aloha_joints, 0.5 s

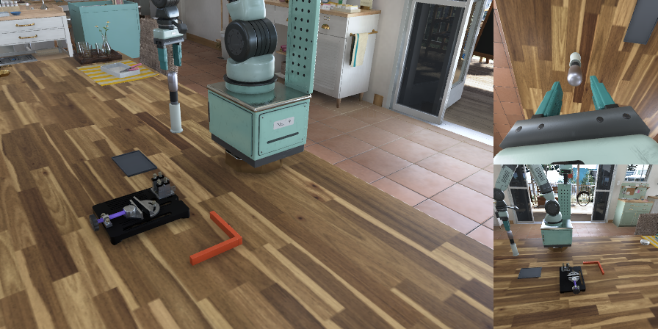R joints 86 16 15 130 -7 35 7, 104 -360 254, 0 0 -100, 95 30 0, 54. Camera 705 935 613, -51 -71 -47, -81 58 1
[1.495, 0.271, 0.256, 2.277, -0.117, 0.608, 0.117, 0.57]

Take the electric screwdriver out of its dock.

[1.434, 0.434, 0.184, 2.314, -0.191, 0.409, 0.179, 0.57]
